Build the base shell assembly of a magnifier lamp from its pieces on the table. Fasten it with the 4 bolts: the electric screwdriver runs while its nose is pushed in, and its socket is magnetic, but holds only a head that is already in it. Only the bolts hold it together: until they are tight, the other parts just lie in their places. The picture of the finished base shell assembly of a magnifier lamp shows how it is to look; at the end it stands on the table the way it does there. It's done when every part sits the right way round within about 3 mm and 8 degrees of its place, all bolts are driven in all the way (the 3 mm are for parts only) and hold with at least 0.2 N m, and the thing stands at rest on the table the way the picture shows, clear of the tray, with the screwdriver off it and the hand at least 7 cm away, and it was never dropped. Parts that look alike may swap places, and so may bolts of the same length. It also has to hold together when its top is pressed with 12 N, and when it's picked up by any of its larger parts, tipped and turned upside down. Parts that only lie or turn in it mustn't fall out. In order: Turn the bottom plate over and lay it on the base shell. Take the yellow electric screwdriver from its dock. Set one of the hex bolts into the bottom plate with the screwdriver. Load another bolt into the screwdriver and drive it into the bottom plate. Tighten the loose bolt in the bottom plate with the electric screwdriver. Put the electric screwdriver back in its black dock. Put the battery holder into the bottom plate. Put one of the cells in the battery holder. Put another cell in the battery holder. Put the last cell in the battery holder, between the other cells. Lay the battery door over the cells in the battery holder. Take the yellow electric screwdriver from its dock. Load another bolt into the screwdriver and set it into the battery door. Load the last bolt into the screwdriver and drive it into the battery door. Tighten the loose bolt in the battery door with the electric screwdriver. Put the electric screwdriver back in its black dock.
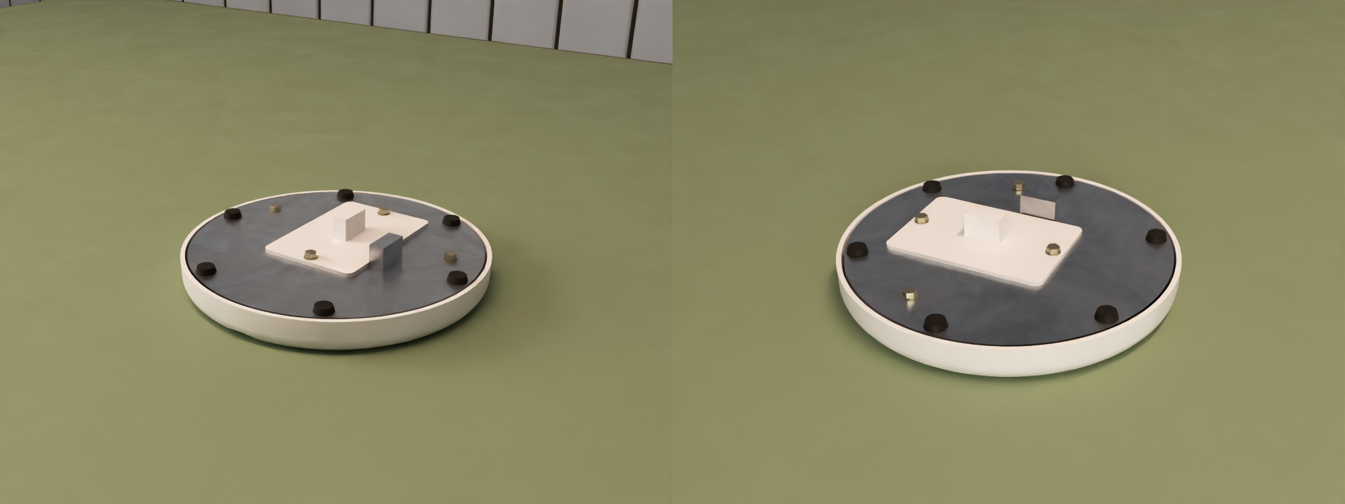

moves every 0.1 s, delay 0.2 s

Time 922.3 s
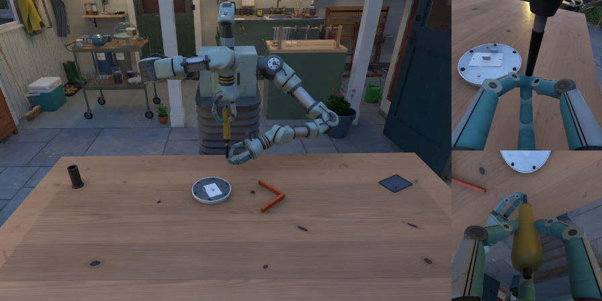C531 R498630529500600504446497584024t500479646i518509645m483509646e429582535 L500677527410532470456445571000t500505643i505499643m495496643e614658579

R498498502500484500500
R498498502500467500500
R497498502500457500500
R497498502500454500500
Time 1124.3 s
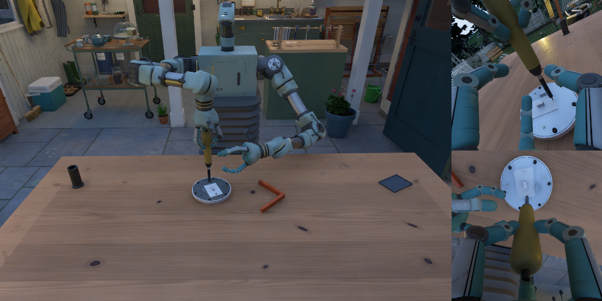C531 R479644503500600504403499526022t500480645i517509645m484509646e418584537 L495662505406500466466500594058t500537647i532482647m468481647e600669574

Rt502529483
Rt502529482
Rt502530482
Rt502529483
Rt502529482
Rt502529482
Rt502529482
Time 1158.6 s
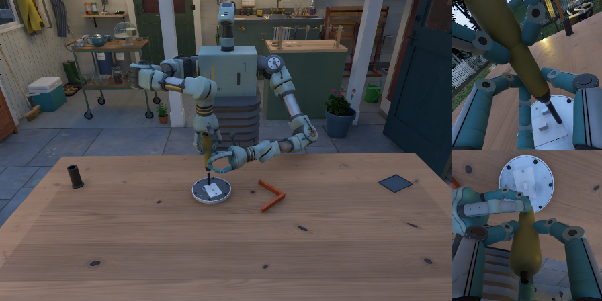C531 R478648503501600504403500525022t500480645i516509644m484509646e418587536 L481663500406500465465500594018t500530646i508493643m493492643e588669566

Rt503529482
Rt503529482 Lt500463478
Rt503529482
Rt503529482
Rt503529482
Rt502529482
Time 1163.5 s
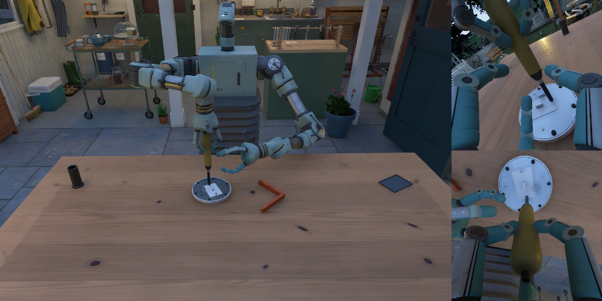C531 R478647502501600504404499529022t500480645i517509645m484509646e418586537 L493662505406500466466500594058t500537647i532482647m468481647e599669574

R500495502t502529482
R499495501500500500500t502529482
R499495501500503500500t502529482
R500495501500505500500t502529482
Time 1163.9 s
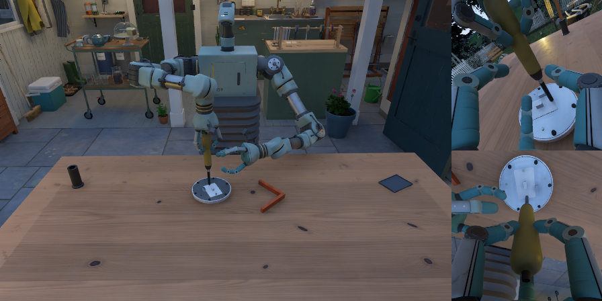C531 R478646503500600504402499522022t500480645i517509645m484509646e418585537 L493662505406500466466500594058t500537647i532482647m468481647e599669574

Rt502529482i468478474
Rt502529482
Rt502529482m528482479
Rt502529482
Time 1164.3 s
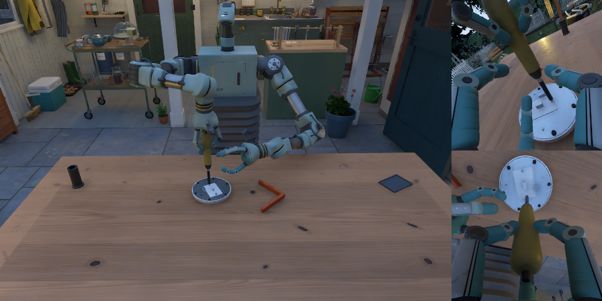C531 R478646502500600504403499526022t500480645i517509645m484509646e418585537 L493662505406500466466500594058t500537647i532482647m468481647e599669574

Rt502529482
Rt502529482
Rt502529482
Rt502529482
Rt502529482
Rt502529482
Rt502529482
Rt502529482
Rt502529482
Rt502529482
Rt502529482
Rt502529482
Rt502529482
Rt502529482
Rt502529482
Rt502529482
Rt502529482
Rt502529482
Rt502529482
Rt502529482
Rt502529482
Rt502529482
Rt502529482
Rt502529482
Rt502529482
Rt502529482
Rt502529482
Rt502529482
Rt503529482
Rt503529482
Rt503529482
Rt503529482
Rt503529482
Rt503529482
Rt503529482
Rt503529482
Rt503529482
Rt503529482
Rt503529482m527481479
Rt503529482
Rt503529482i467477473
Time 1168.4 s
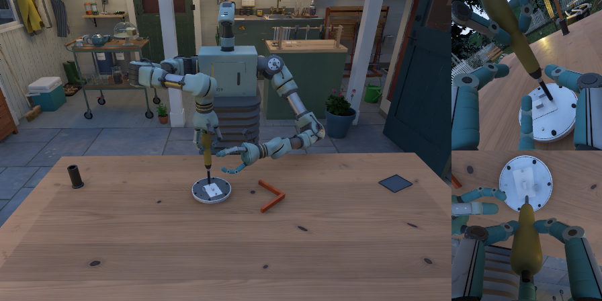C531 R478646502500600504403499526022t500480645i517509645m484509646e418585537 L493662505406500466466500594058t500537647i532482647m468481647e599669574

Rt503529482i467477472m528482480
Rt503529482
Rt503529482i468477473
Rt503529482
Rt502529482
Rt502529482
Rt502529482
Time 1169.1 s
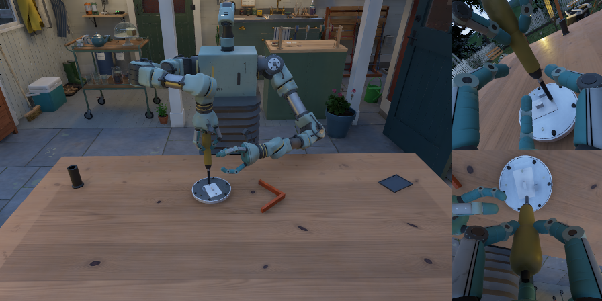C531 R478646502500600504403499526022t500480645i517509645m484509646e418585537 L493662505406500466466500594058t500537647i532482647m468481647e599669574

Rt502529482
Rt502529482
Rt502529482
Rt502529482
Rt502529482
Rt502529482
Rt502529482
Rt502529482
Rt502529482
R499496501t502529482 L500498501
R500493500t502529482 L501498499
R502489498t502529482 L502498496
R505485492t502529482 L504498492
R508485485t502529482m528483480 L506498489
R511488477t502529482 L508498486
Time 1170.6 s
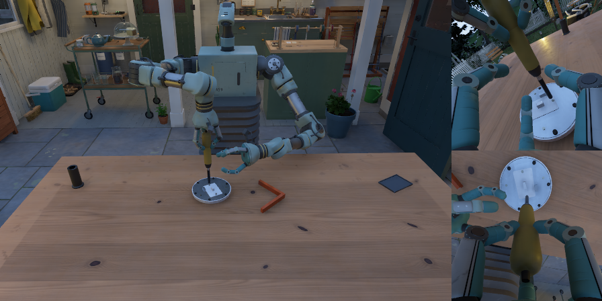C531 R478644502500600504403499526022t500480645i517509645m484509646e418584537 L494662504406500466466500594058t500537647i532482647m468481647e599669574

R514493472t502529482 L509498485
R515497471t502529482 L510497483
R513501473t502529482 L510497483
R510505480t502529482 L510497483
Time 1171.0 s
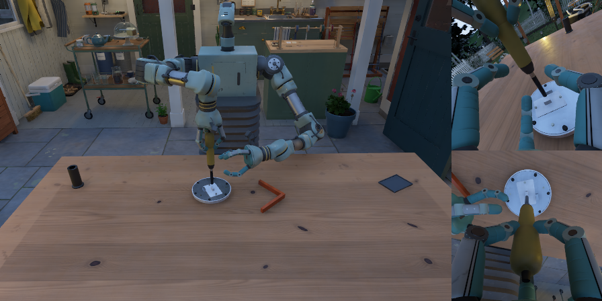C531 R482641494500600505403499526022t500480645i517509645m484509646e425582535 L496662499406500466466500594058t500537647i532482647m468481647e597669573

R506506487t502529482 L509498484
R503506495t502529482 L508498486
R500504499t502529482 L507498488500501500500
Rt502529482 L505498491e492501495
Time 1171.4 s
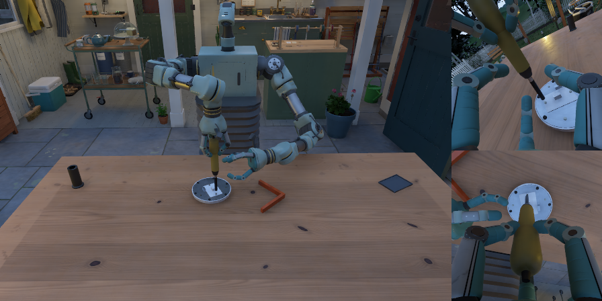C531 R486643487500600505403499526022t500480645i517509645m484509646e434583533 L500662493406500466466500594058t500537647i532482647m468481647e596668571

Rt502529482 L503499494
Rt502529482
Rt502529482
Rt502529482
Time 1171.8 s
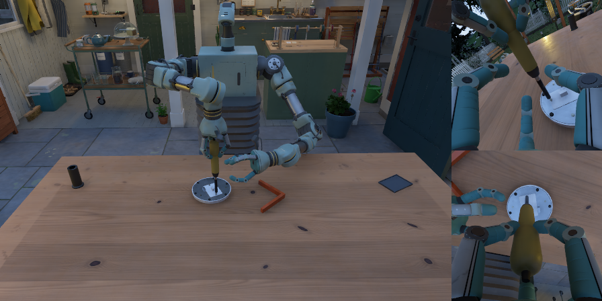C531 R486644486500600504403499526022t500480645i517509645m484509646e435584533 L502662490406500467467500594058t500537647i532482647m468481647e594668569

Rt502529482
Rt502529482
Rt502529482
Rt502529482
Rt502529482
Rt502529482
Rt502529482
Rt502529482
Rt502529482i468476473
Rt502529482
Rt502529483
Rt502529482i469477474
Rt502529482
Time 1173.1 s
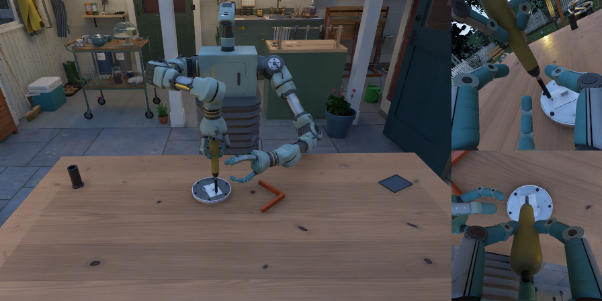C531 R486644486500600504403499526022t500480645i517509645m484509646e435584533 L502662490406500467467500594058t500537647i532482647m468481647e594668569

Rt502529482i468477473
Rt502529482
Rt502529482
Rt502529483
Rt502529483
Rt502529482
Rt502529482
Rt502529482
Rt502529482
Rt502529482
Rt502529482
Rt502529482
Rt502529482
Rt502529482
Rt502529482
Rt502529482
Rt502529482
Rt502529482
Rt502529482
Rt502529482
Rt502529482
Rt502529482
Rt502529482
Rt502529482
Rt502529482
Rt502529482
Rt502529482
Rt502529482
Rt502529482
Rt502529482
Rt502529482
Rt502529482
Rt502529482
Rt502529482
Rt502529482
Rt502529482
Rt502529482
Rt502529482
Rt502529482
Rt502529482
Rt502529482
Rt502529482
Rt502529482
Rt502529482
Rt502529482
Rt502529482
Rt502529482
Rt502529482
Rt502529482
Rt502529482
Rt502529482
Rt502529482
Rt502529482
Rt502529482
Rt502529482
Rt502529482
Rt502529482
Rt502529482
Rt502529482
Rt502529482
R499499502t502529482
R499501502t502529482
R498503502t502529482
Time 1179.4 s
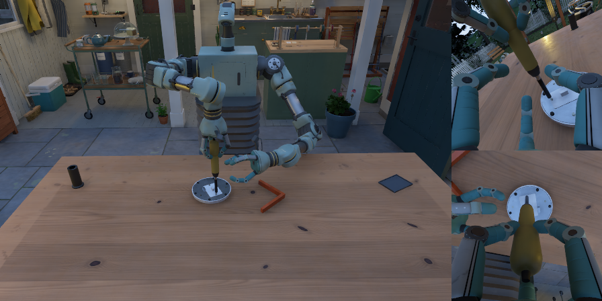C531 R486644486500600504403499526022t500480645i517509645m484509646e435584533 L502662490406500467467500594058t500537647i532482647m468481647e594668569

R498503502t502529482
R498502502t502529482
Rt502529482
R499500502t502529482
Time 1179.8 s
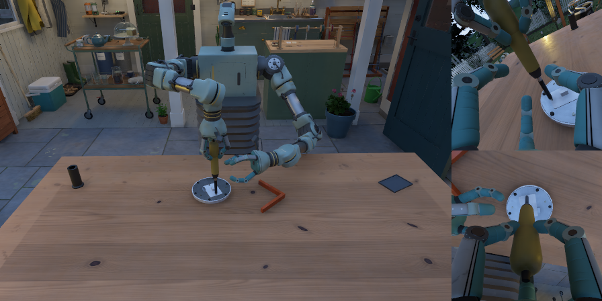C531 R486646487500600504403499526022t500480645i517509645m484509646e434585533 L502662490406500467467500594058t500537647i532482647m468481647e594668569

Rt502529482
R500499502t502529482
Rt502529482
Rt502529482
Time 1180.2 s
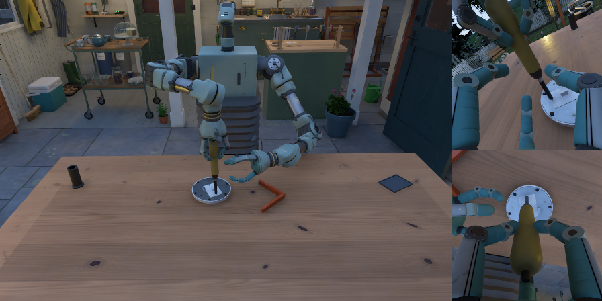C531 R486646487500600504403499526022t500480645i517509645m484509646e434586533 L502662490406500467467500594058t500537647i532482647m468481647e594668569

Rt502529482
R499499502t502529482
Rt502529482
Rt502529482
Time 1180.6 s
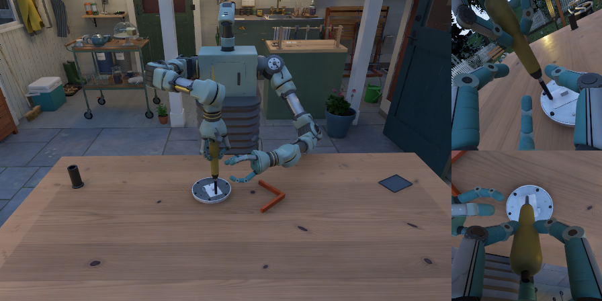C531 R486646487500600504403499526022t500480645i517509645m484509646e434586533 L502662490406500467467500594058t500537647i532482647m468481647e594668569

Rt502529482
Rt502529482
Rt502529482
Rt502529482
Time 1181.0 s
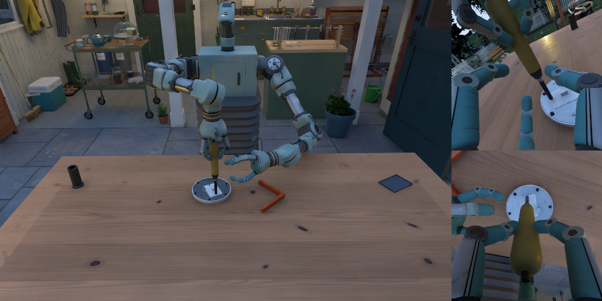C531 R486646487500600504403499526022t500480645i517509645m484509646e434586533 L502662490406500467467500594058t500537647i532482647m468481647e594668569

Rt502529482
Rt502529482
Rt502529482
Rt502529482
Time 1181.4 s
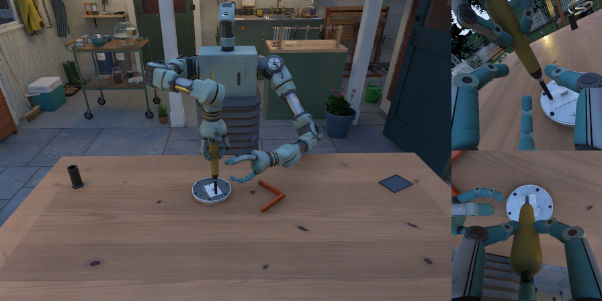C531 R486646487500600504403499526022t500480645i517509645m484509646e434586533 L502662490406500467467500594058t500537647i532482647m468481647e594668569

Rt502529482i468477474
Rt502529482
Rt502529483
Rt502529482
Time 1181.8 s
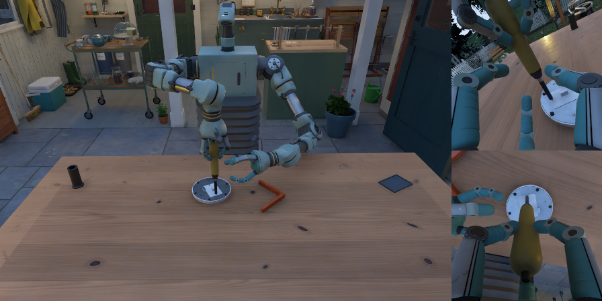C531 R486646487500600504403499526022t500480645i517509645m484509646e434586533 L502662490406500467467500594058t500537647i532482647m468481647e594668569

Rt502529482
R500500502t502529482
R500501502t502529482
R500502502t502529482
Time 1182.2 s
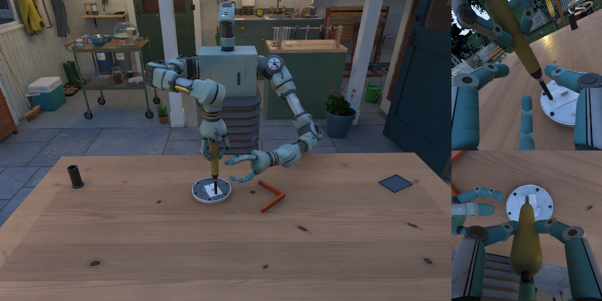C531 R486646487500600504403499526022t500480645i517509645m484509646e434586533 L502662490406500467467500594058t500537647i532482647m468481647e594668569

R500503501t502529483
R499504501t502529483
R499504501t502529482
Rt502529482
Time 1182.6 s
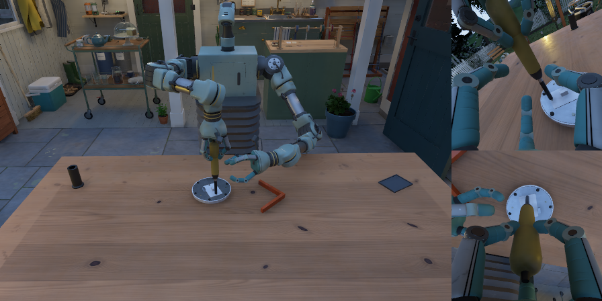C531 R486647487500600504403499526022t500480645i517509645m484509646e434586533 L502662490406500467467500594058t500537647i532482647m468481647e594668569

R499503502t502529482
R499503502t502529482
Rt502529482
Rt502529482
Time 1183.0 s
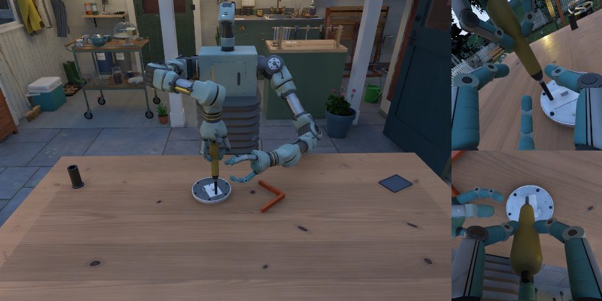C531 R486647487500600504403499526022t500480645i517509645m484509646e434586533 L502662490406500467467500594058t500537647i532482647m468481647e594668569

Rt502529482
Rt502529482
Rt502529482
Rt502529482
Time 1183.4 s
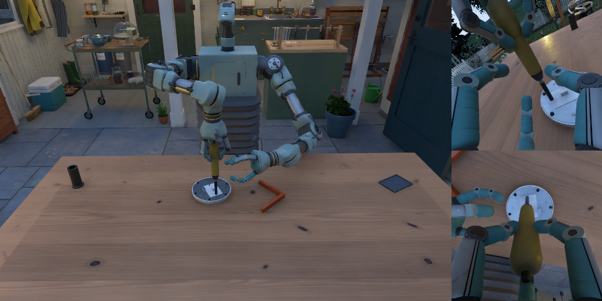C531 R486647487500600504403499526022t500480645i517509645m484509646e434586533 L502662490406500467467500594058t500537647i532482647m468481647e594668569

Rt502529482
Rt502529482
Rt502529482
Rt502529482
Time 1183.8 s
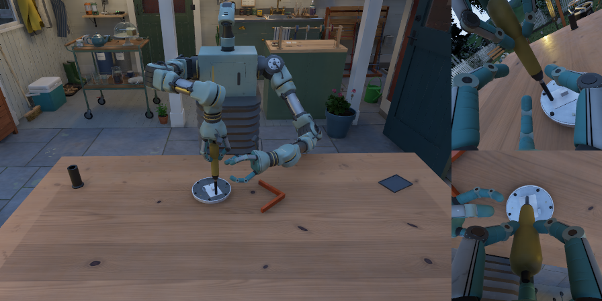C531 R486648487500600504403499526022t500480645i517509645m484509646e434587533 L502662490406500467467500594058t500537647i532482647m468481647e594668569

Rt502529482
Rt502529482
Rt502529482
Rt502529482
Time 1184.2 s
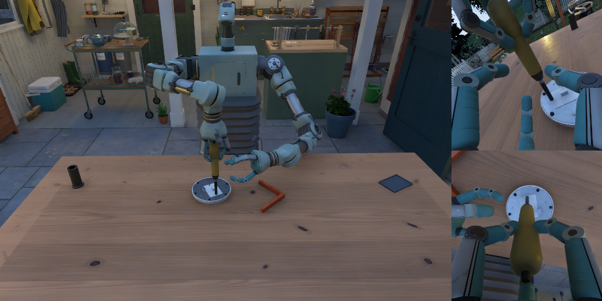C531 R486648487500600504403499526022t500480645i517509645m484509646e434587533 L502662490406500467467500594058t500537647i532482647m468481647e594668569

Rt502529482
Rt502529482
Rt502529482
Rt502529482
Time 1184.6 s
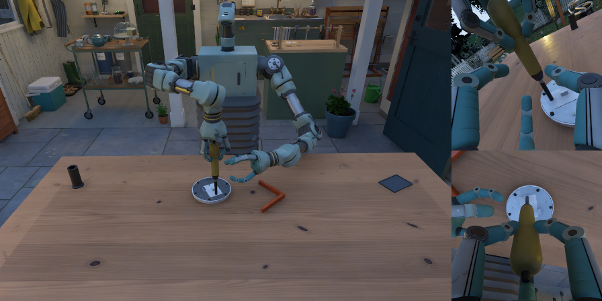C531 R486648487500600504403499526022t500480645i517509645m484509646e434587533 L502662490406500467467500594058t500537647i532482647m468481647e594668569

Rt502529482
Rt502529482
Rt502529482
Rt502529482
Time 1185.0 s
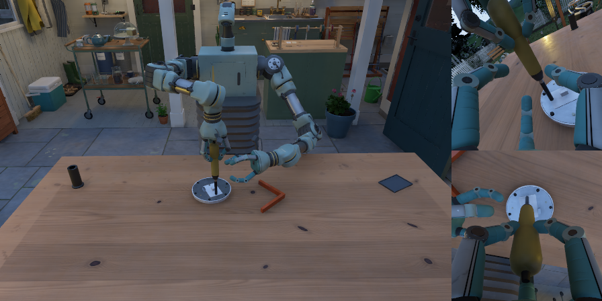C531 R486648487500600504403499526022t500480645i517509645m484509646e434587533 L502662490406500467467500594058t500537647i532482647m468481647e594668569

Rt502529482
Rt502529482
Rt502529482
Rt502529482
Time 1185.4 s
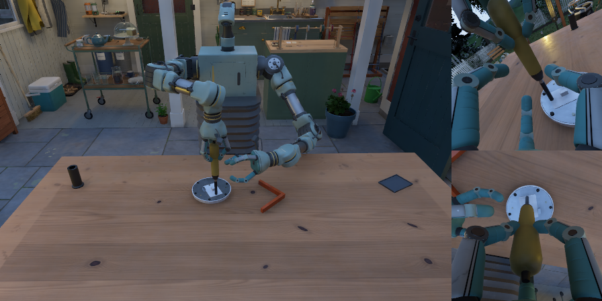C531 R486648487500600504403499526022t500480645i517509645m484509646e434587533 L502662490406500467467500594058t500537647i532482647m468481647e594668569

Rt502529482
Rt502529482
Rt502529482
Rt502529482
